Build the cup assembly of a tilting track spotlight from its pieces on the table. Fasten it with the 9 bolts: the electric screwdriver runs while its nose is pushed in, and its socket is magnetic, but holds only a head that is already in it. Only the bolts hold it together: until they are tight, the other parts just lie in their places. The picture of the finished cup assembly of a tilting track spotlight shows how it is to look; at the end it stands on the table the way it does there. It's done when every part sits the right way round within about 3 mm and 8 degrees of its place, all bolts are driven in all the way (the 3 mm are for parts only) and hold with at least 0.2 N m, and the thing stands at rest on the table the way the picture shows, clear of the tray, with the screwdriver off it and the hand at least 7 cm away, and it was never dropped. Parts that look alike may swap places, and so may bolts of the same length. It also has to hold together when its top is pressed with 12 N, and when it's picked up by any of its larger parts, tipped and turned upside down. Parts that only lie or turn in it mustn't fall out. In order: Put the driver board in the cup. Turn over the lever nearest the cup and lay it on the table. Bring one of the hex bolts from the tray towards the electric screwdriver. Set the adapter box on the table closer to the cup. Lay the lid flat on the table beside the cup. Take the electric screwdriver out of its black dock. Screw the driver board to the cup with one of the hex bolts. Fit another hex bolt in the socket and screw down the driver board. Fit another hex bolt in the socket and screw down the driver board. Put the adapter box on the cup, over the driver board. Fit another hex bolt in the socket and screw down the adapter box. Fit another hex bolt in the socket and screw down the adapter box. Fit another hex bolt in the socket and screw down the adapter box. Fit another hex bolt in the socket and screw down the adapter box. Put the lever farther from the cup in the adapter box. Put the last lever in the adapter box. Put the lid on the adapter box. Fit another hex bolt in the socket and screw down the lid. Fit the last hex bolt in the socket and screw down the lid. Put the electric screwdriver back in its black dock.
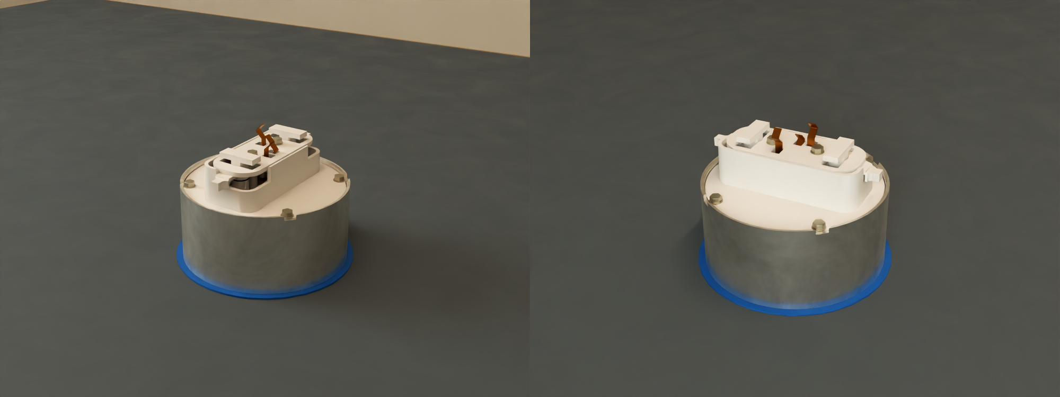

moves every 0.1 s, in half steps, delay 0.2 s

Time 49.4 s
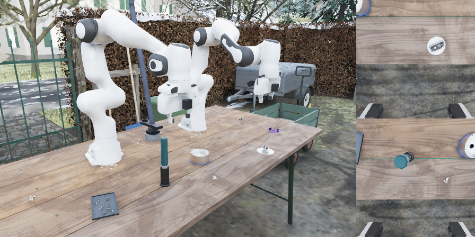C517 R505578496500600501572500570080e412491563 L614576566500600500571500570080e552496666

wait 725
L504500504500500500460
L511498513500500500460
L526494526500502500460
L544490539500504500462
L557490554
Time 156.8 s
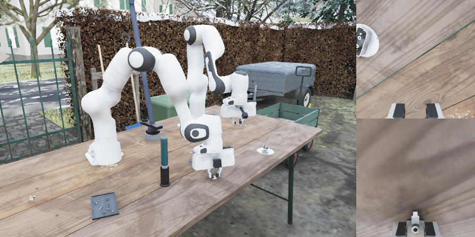C517 R545654515506597478596500527016e468521546 L588617599500600500401500484025e538492675

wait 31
L500500500500500500491
R500496500 L498494498500496502500
R500490502 L496486494500488506500
R502482502502500498500 L493478490499484510500
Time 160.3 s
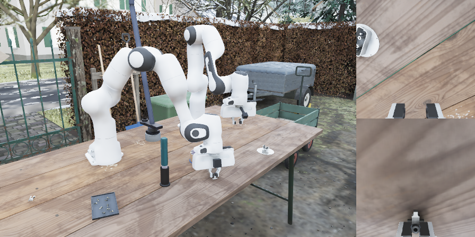C517 R545654515506597478596500527009e468521546 L588617599500600500402500483025e538492675

R502476504 L493474490499482512500
R500474504502502498500 L493474490497482512500
R500472504500502496500 L493474488497480514500
R500466502502504494500 L491472487499478516500
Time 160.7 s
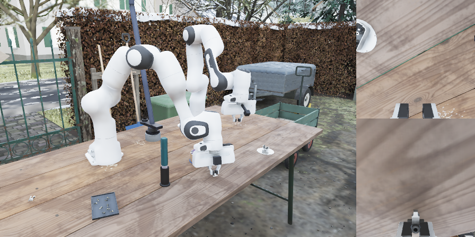C517 R545649515507598479597499526009e465518546 L587612597492600498405492470016e535492677

R502458504504506494500 L491468485501474518500
R502452504504508492500 L491468483501474518500
R502450508504510492500 L491468483499474518500
R499452510507510490500 L489468485501472520500
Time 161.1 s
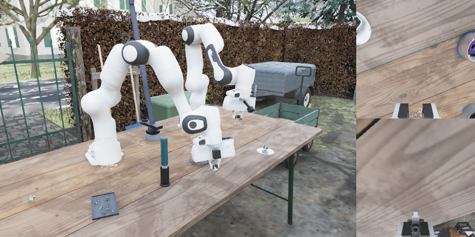C517 R546641516511597481597493522009e460513547 L584605594480598495414480453016e535492678

R501450514507512488500 L489470485503472520500
R501448512507512486500 L489472485503474520500
R501444512509512487500 L487472487503474520500
R499446512509514487500 L489472487505474520500
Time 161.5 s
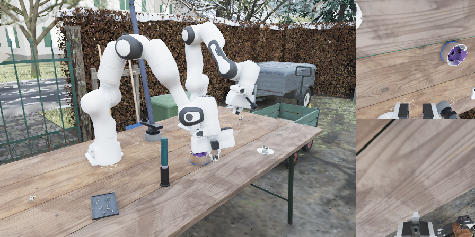C517 R546630519518597484598484513009e453507548 L582599591468594491429470436016e535492678

R499448514511514487500 L491472487507474522500
R499448516511514487500 L491474487507476522500
R497448516511516487500 L487474487507476522500
R499448518513516485500 L487476487507476520500
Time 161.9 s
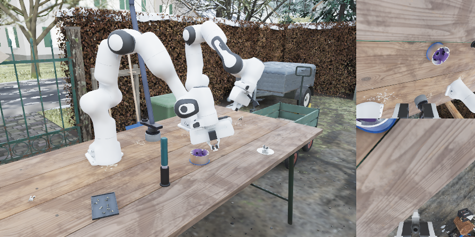C517 R546618522527596489596473501009e444501550 L580593588455589487449463423016e536492678

R499448516513516485500 L489478487509476523500
R499448516513516485500 L489478485509476523500
R499448518515516485500 L489478485511478523500
R499452518517516485500 L489480487511478523500
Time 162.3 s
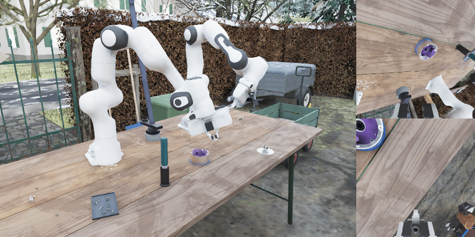C517 R545607525537593494592463486009e436497554 L577588585444581483470461413016e538492678

R501452518517516485500 L491482487511478523500
R501452520519516485500 L489480487513480525500
R501450520519518483500 L491480485513480525500
R501454522521518483500 L491482487513480523500
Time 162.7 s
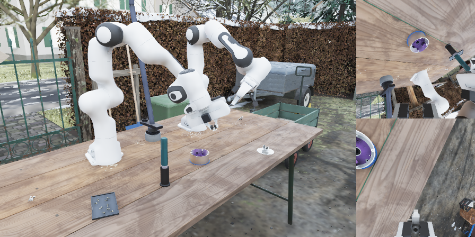C517 R545596529547588501584455469009e429494559 L574583582434572480492466406016e541492676

R501458522523518485500 L489482487513482523500
R499458522525518485500 L489484487515482525500
R499456522525518484500 L491486489515482525500
R497460522525518484500 L493486490515484525500
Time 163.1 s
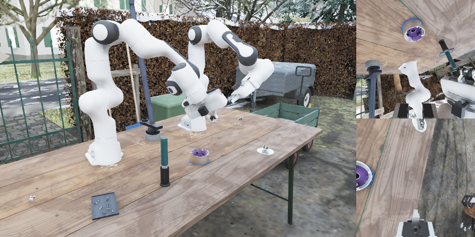C517 R545586534559581508572452450009e423493563 L572580579425562477511477403016e544493675

R495470522527516486500 L493488488516486525500
R495472524529514486500 L491490487516486525500
R497472524529514486500 L489490485516484525500
R497474524529514486500 L489492485518486525500
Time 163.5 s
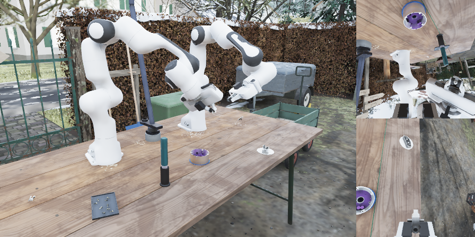C517 R544579539569571514559456432009e417492566 L570577577418551474525492404016e548494674

R495482522529514488500 L489494487518488525500
R495486522531512488500 L489492487518488527500
R497488524531510488500 L491490489518490527500
R497494522531510488500 L491494489518490525500
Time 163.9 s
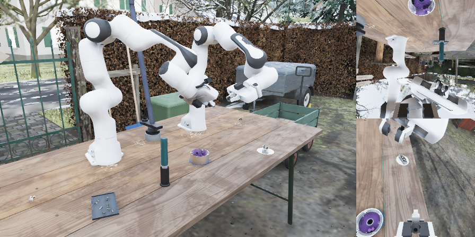C517 R543574544578559521547467418009e413491568 L568575574412538472535512407016e553495672

R497498520529508488500 L491496489518492525500
R497500520529508490500 L491498489518492525500
R497500520529508490500 L493498488518492525500
R497502518525506491500 L493498488520494527500
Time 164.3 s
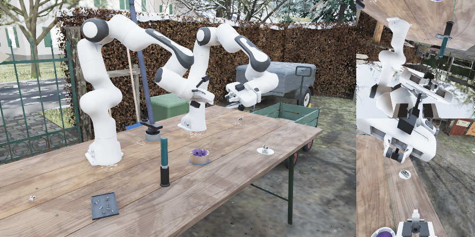C517 R542573549584547527538483409009e411491568 L566574572408525470537532413016e557497670

R495502514520504493500 L493500490520496527500
R495504512518502495500 L493502490520496525500
R497504512516502495500 L491500491520496525500
R498504508510502495500 L491502489520496527500
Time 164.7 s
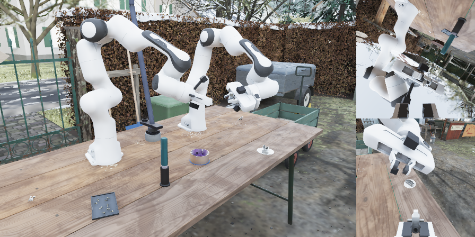C517 R542574552588537530534497406009e409491568 L564574569405512470532552421016e562499667

L489502489520498527500
R500500500502500500500 L489504489520500527500
L489504489520502525500
L491508489520502525500
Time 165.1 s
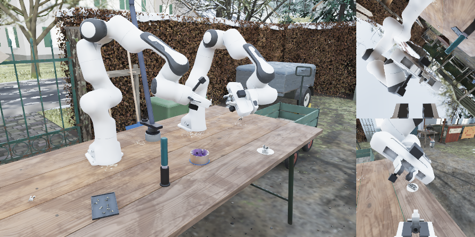C517 R541574553589534531533501405009e409491568 L562574567405497469521569431016e567502664

L491506489520502525500
L491508489520502527500e531520490
L491506489520504527500
L491508491520504525500
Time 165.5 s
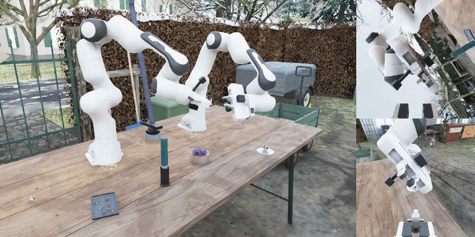C517 R541574553589534531533501405009e409491568 L560575564406484469504582443016e573506662

L489510491520506525500
L491514489520508527500
L493516490518508527500
L491512489518508525500
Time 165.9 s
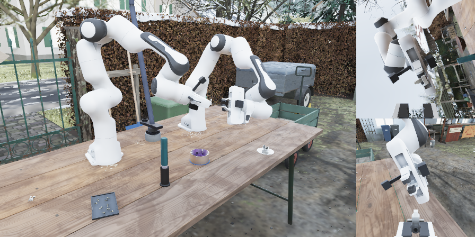C517 R541574553589534531533501405009e409491568 L558578562409470470485589457016e578511658

L489510489517508523500
L489512491517508521500
L488512493517508521500
L485508491515510521500
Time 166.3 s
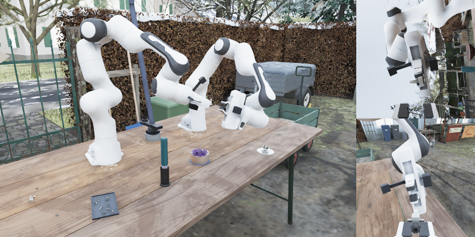C517 R541574553589534531533501405009e409491568 L555580560414458471467589470016e583517654

L477506487515510521500
L475500486511508517500
L479494489505504510500
L488494493
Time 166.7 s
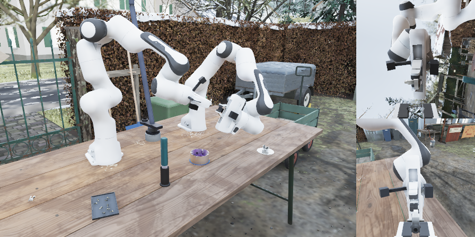C517 R541574553589534531533501405009e409491568 L551581557419449472452586482016e586521651

hold
hold
hold
hold
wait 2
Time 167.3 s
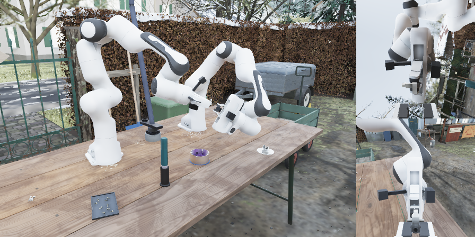C517 R541574553589534531533501405009e409491568 L550581557420447472450585483016e585521651

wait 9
L500500500502500500500
hold
hold
hold
hold
hold
hold
hold
hold
L496498500
L492492498
L484488493
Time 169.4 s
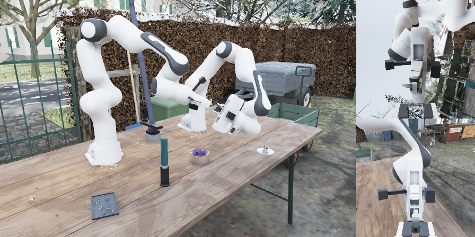C517 R541574553589534531533501405009e409491568 L549581557420448472450585484016e585521651

L477484489498502498500
L475482486
L479484487
L485488491
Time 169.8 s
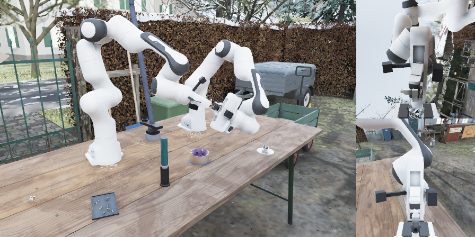C517 R541574553589534531533501405009e409491568 L545577554419448473451586483016e583519650

L488490495
L494492498
hold
hold
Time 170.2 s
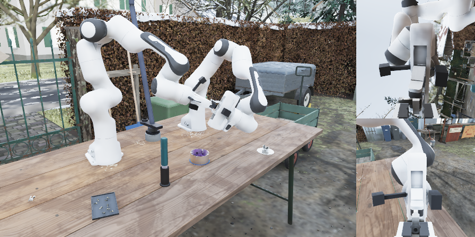C517 R541574553589534531533501405009e409491568 L542575553419448473451586484016e581518650

L500500500500500500483
hold
hold
hold
hold
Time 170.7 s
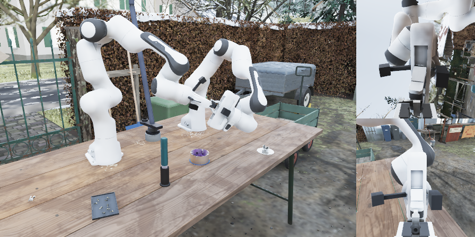C517 R541574553589534531533501406009e409491568 L542575553419448473451586484007e581518650

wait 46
R500502500500500500515
R500502500500500500507
hold
hold
R500498500
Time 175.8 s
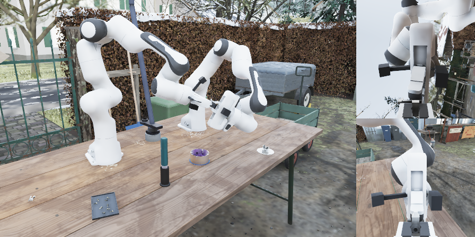C517 R541575553589534531533501405016e410491568 L542575553419448473451586483007e581518650

hold
hold
R498498500 L500502500
R494496498 L502502502
R483492491 L508506504
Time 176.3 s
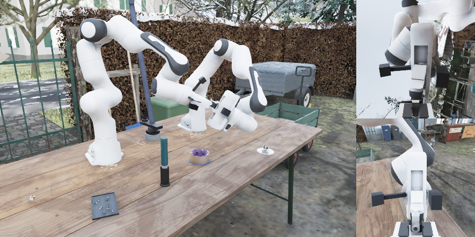C517 R541574553589534531533501405016e409491568 L542575553419448473451586483007e581518650

R467488484498500502494 L514510505500500498500
R454488469496500506500 L522518505501498490500
R447492453493498512500 L526526506499498480500
R448500435489496521500 L526532500500496470500
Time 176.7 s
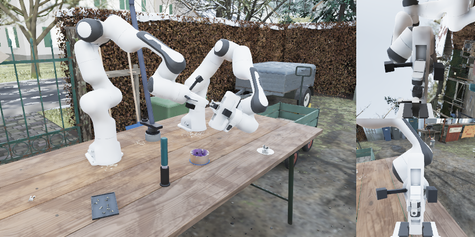C517 R535572549588536531533500406013e402492570 L545577554418451472453587483007e582518651

R455508421482496527500 L520538493500496460500
R463518412478494531500 L519540491499496450500
R468526408474492534500 L519542491497496446500
R464532408472488534500 L519542491497498444500
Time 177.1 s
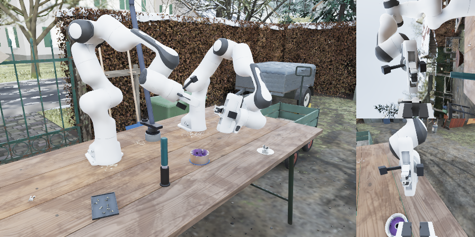C517 R525574533579554529537495407009e398492571 L550585553408475470480596482007e579515652

R456532407472486532500 L519544491499500444500
R449532409470482528500 L521544491499500444500
R449532413470478526500 L519546491497502444500
R449536415470474526500 L519550491497504444500
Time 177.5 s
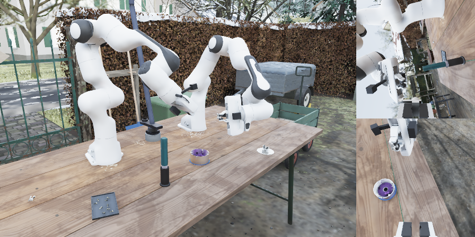C517 R516580513560576523549486414009e403491569 L555595552406514469520596480007e572510653

R445542416472472524500 L522554493499506444500
R441546420473468522500 L524556493501508444500
R437550422473464520500 L525558491501510444500
R434550426475460520500 L521562491501512444500
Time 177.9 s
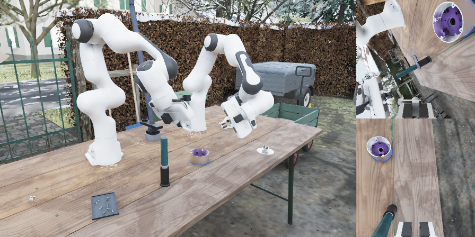C517 R504589495542589516570480431009e409491563 L560606550418550473556580478007e566507652

R434550432477458519500 L518566495503512444500
R432552438479456517500 L520570497505514446500
R427554441481452515500 L522572495505516446500
R425556445481450513500 L522574495507516446500
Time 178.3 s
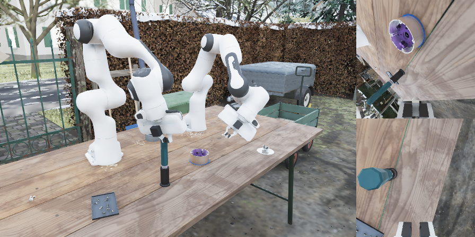C517 R489600480525596511590481460009e413492556 L565620549442579481580552472007e562508648

R423558447483448511500 L520574497509516446500
R423560453485446511500 L520574497509518448500
R420560457487446511500 L522574495509518450500
R420558461489444509500 L518572495509514458500
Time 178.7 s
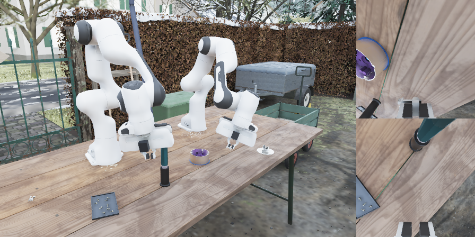C517 R473612469513599506599486501009e417493548 L570635548474596492590521463007e558513639

R420560459489442509500 L514568495508510468500
R420560463492442507500 L510556497507506478500
R418562471494440506500 L504544500505504488500
R418564473494440506500 L500530502
